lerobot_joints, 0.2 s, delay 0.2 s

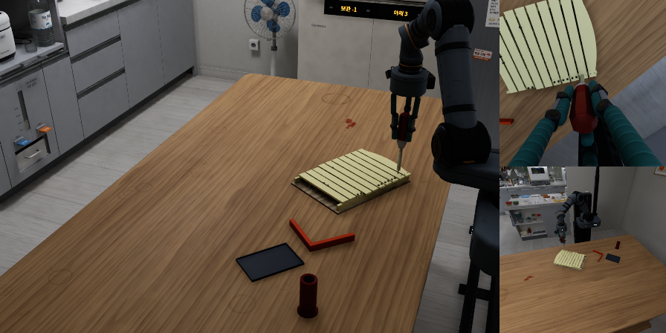R joints 6 56 25 99 -18 64 104, 387 -348 174, 0 -2 -100, -5 -100 2, 32. Torso joints 710. Base. Camera 192 1249 945, 34 -80 -49, -92 -39 -2
{"j1.pos": 6.3, "j2.pos": 55.9, "j3.pos": 25.3, "j4.pos": 98.9, "j5.pos": -18.4, "j6.pos": 64.2, "j7.pos": 103.7, "grip.pos": 25, "t1.pos": 709.9, "forward.pos": 0.0, "left.pos": 0.0, "turn_left.pos": 0.0}

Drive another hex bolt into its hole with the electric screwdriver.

{"j1.pos": 6.0, "j2.pos": 56.2, "j3.pos": 25.1, "j4.pos": 99.5, "j5.pos": -18.3, "j6.pos": 63.8, "j7.pos": 103.8, "grip.pos": 15, "t1.pos": 709.9, "forward.pos": 0.0, "left.pos": 0.2, "turn_left.pos": 0.0}
